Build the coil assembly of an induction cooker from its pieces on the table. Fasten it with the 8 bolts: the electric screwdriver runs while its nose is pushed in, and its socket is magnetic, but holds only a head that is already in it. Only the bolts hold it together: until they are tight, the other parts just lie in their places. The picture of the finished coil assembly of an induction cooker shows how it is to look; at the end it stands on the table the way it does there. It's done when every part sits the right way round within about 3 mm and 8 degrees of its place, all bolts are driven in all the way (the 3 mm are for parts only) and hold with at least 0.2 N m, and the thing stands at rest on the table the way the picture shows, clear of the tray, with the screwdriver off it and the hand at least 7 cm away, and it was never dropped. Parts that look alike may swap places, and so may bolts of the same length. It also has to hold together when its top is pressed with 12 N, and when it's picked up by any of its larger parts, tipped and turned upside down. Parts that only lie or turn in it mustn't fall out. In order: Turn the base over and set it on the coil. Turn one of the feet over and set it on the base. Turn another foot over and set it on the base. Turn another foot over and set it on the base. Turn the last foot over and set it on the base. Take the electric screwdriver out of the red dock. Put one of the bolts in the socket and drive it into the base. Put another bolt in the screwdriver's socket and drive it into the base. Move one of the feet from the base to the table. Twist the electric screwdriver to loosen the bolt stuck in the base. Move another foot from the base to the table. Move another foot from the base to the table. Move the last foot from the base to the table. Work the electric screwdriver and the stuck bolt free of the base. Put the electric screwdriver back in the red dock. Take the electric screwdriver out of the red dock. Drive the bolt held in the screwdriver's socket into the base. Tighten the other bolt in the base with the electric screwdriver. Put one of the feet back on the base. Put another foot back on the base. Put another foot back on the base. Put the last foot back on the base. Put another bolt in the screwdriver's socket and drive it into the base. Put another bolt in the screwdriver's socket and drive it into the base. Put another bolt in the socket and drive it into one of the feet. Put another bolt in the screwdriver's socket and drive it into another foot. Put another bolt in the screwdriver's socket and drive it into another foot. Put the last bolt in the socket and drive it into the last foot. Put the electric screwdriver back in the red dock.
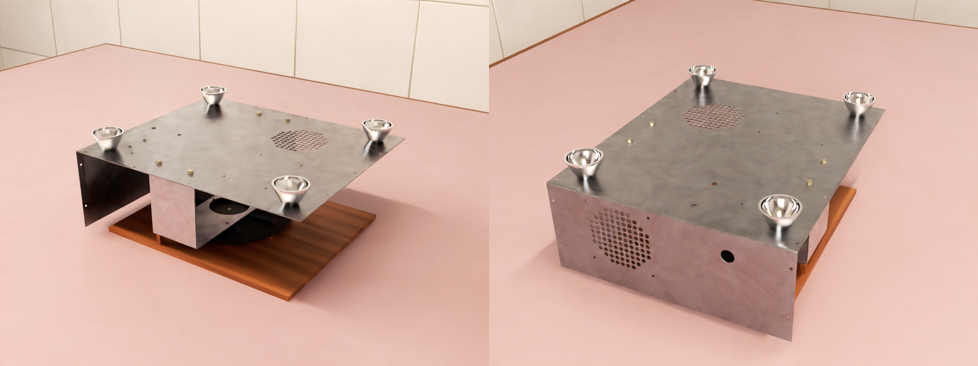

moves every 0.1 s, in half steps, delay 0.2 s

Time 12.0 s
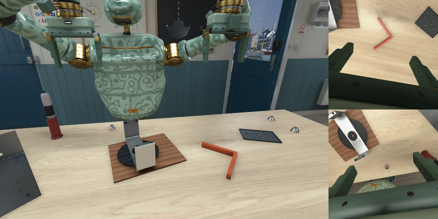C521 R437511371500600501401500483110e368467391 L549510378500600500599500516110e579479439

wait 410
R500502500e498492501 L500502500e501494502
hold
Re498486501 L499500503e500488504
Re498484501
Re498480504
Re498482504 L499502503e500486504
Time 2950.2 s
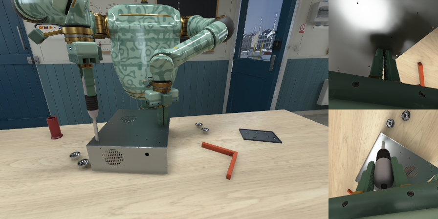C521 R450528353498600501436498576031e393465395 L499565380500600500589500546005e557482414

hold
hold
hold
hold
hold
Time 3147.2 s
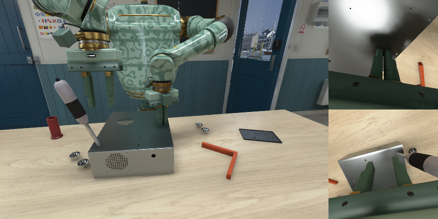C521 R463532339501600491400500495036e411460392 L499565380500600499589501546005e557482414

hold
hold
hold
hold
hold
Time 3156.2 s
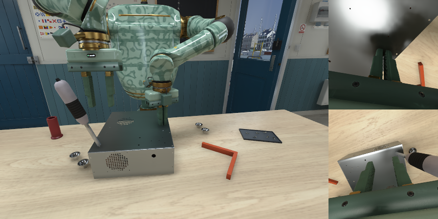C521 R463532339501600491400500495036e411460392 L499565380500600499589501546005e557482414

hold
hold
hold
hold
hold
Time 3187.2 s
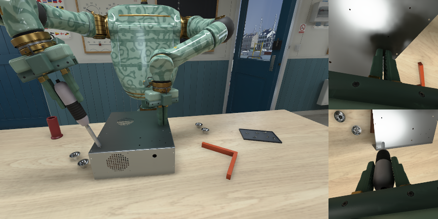C521 R444531341528595510591470527031e390469396 L499565380500600499589501546005e557482414

hold
hold
hold
R502506499504502502490
R500506500504500502490
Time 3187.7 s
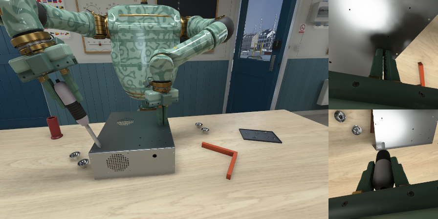C521 R444531341529595510591469527031e390469396 L499565380500600499589501547005e557482414

R500506500504500502490
hold
hold
hold
hold
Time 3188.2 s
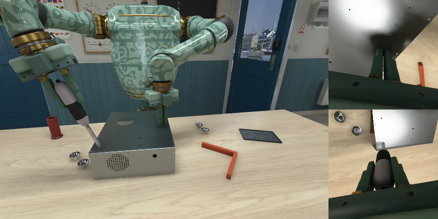C521 R444531341528595510592470527031e390469396 L499565380500600499589501546005e557482414

hold
R500506500
R500506500504502502490
R500506500504500502490
R500506500504500502490
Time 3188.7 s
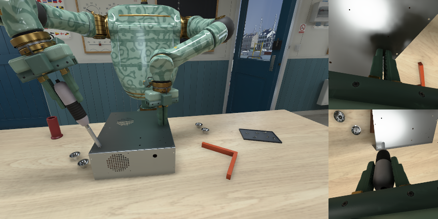C521 R444531341529595510591469527031e390469396 L499565380500600499589501546005e557482414

hold
hold
R499506503504498502500
hold
hold
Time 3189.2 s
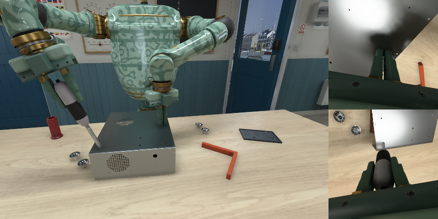C521 R444531341529595510592469526031e390469396 L499565380500600499589501546005e557482414

hold
R500508500
hold
R500506500
hold
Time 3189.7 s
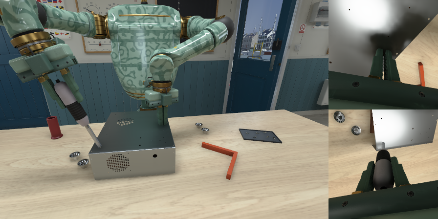C521 R444531341529595510591470527030e390469396 L499565380500600499589501546005e557482414

R500506500504502502490
R500508500504500502490
R500508500505500504490
hold
hold
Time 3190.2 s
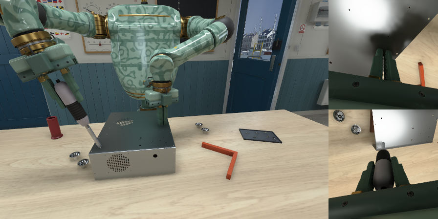C521 R444531341528595510591470527031e390469396 L499565380500600499589501546005e557482414

hold
R499506498505502501500
hold
hold
hold
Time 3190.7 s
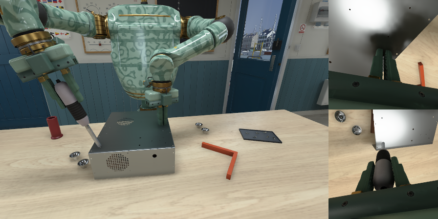C521 R444531341528595510591470528032e391469396 L499565380500600499589501546005e557482414

hold
hold
R499508503503500501500
R498508501
hold
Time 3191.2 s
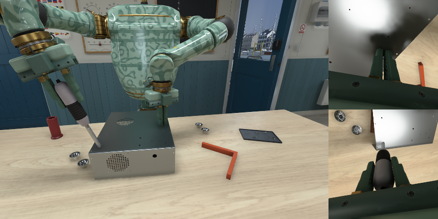C521 R444531341529595510591470527032e390469396 L499565380500600499589501546005e557482414

hold
R501506502
R502506503506500506500
R505504504508500509500
R508504505507498512500
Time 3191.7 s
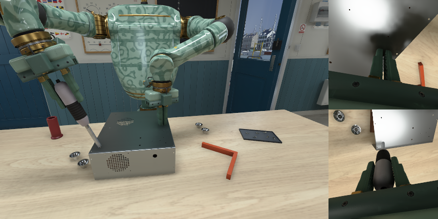C521 R444531341528596510592470526032e390469396 L499565380500600499589501546005e557482414

R508504505503498510500
R506504506503498510500
R509504507502500511490
R509504504502502511490
R508504502502502511490
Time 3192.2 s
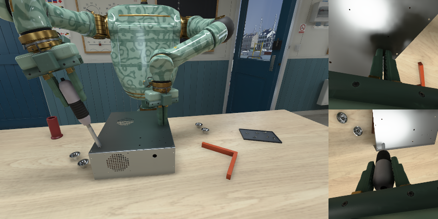C521 R446531342521597510593477527031e392467395 L499565380500600499589501546005e557482414

R508504502502502511500
R508504502501502509500
R508504502498502508500
R509504504498502508500
R508504502498502508500
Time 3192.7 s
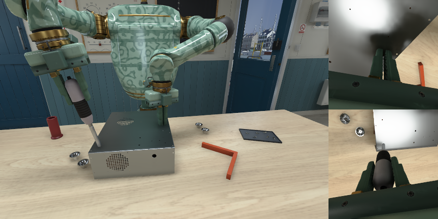C521 R448530344514599508595484529031e395465394 L499565380500600499589501546005e557482414

R507504500500504504500
R506504499500504504500
R506504499502502503500
R504504500502500503500
R505506501501500506500
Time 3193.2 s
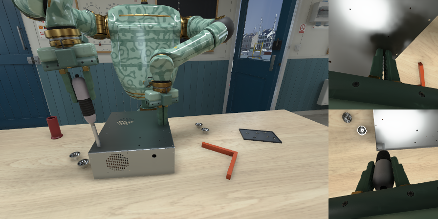C521 R450530344508600504596491528031e397464394 L499565380499600499588501547005e557482414

R505504501501500506500
R505504501503500505500
hold
R500506500504500502500
hold
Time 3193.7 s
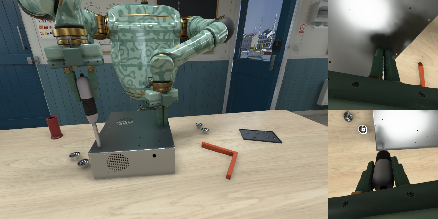C521 R452529345504600502596495528032e399462394 L499565380500600499589501547005e557482414

hold
hold
hold
hold
hold
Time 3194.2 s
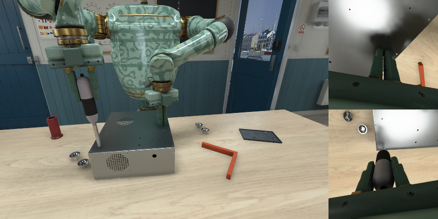C521 R452530345504600502596495528031e399463394 L499565380500600499589501546005e557482414

hold
hold
hold
hold
hold
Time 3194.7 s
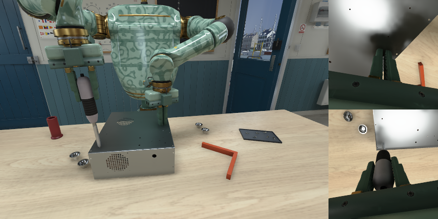C521 R452530345504600501596495528031e399462394 L499565380500600499589501546005e557482414

hold
hold
hold
hold
hold
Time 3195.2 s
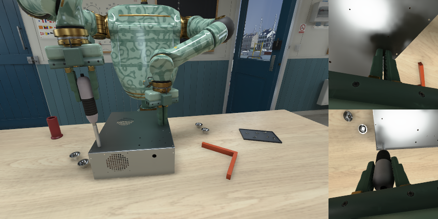C521 R452530345504600501596495528031e399462394 L499565380500600499589501546005e557482414

hold
hold
hold
hold
hold
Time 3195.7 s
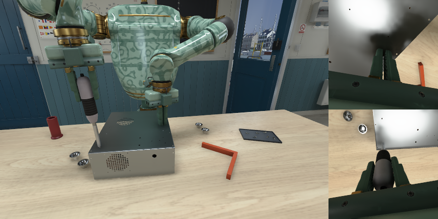C521 R452530345505600502596495528031e399463394 L499565380500600499589501546005e557482414

hold
hold
hold
hold
hold
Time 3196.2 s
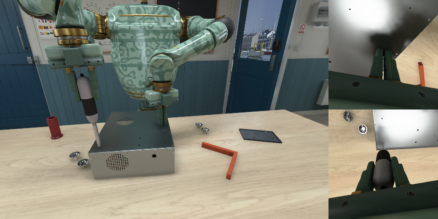C521 R452530345504600502596495528031e399462394 L499565380500600499589501546005e557482414

hold
hold
hold
hold
hold
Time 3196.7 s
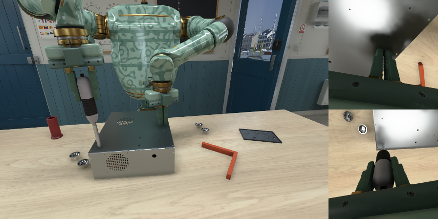C521 R452530345504600502596495528031e399462394 L499565380500600499589501546005e557482414

hold
hold
hold
hold
hold
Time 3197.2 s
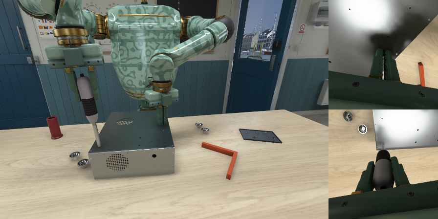C521 R452530345504600502596495528031e399462394 L499565380500600499589501546005e557482414

hold
hold
hold
hold
hold
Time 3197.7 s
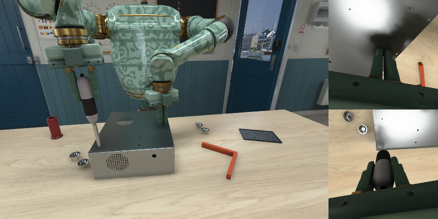C521 R452530345504600502596495528031e399462394 L499565380500600499589501546005e557482414

hold
R500504500
R500502500
R500502500
hold
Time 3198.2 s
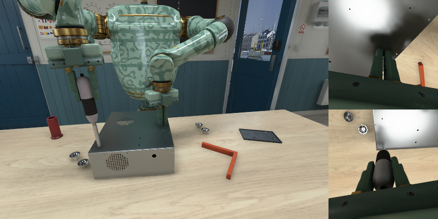C521 R452529345504600502596496528031e399462394 L499565380500600499589501546005e557482414

R498500501
hold
R500498500
R500496500
R500494500
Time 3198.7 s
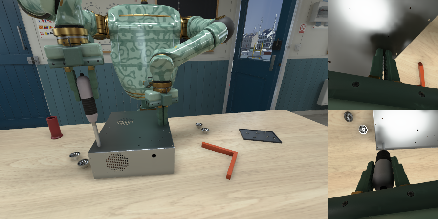C521 R452529345504600502596496528031e399462394 L499565380500600499589501546005e557482414

hold
hold
hold
hold
hold
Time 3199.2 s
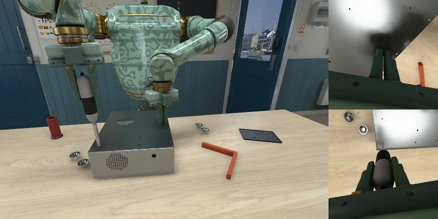C521 R452529345504600503596496528031e399462394 L499565380500600499589501546005e557482414

hold
hold
hold
hold
hold
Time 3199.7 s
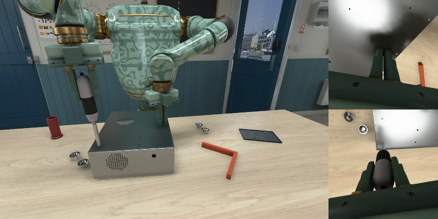C521 R452529345504600502596496528031e399462394 L499565380500600499589501546005e557482414

hold
hold
hold
hold
hold
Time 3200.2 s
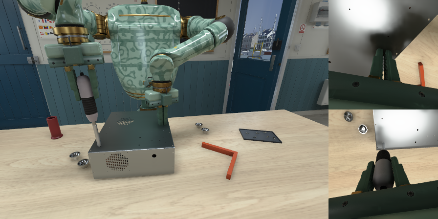C521 R452529345504600502596495528031e399462394 L499565380500600499589501546005e557482414

hold
hold
hold
hold
hold
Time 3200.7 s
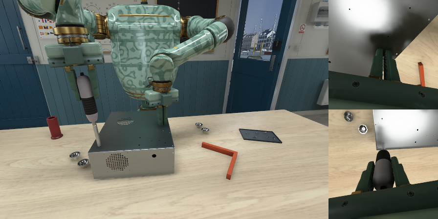C521 R452529345504600502596496528031e399462394 L499565380500600499589501546005e557482414

hold
hold
hold
hold
hold
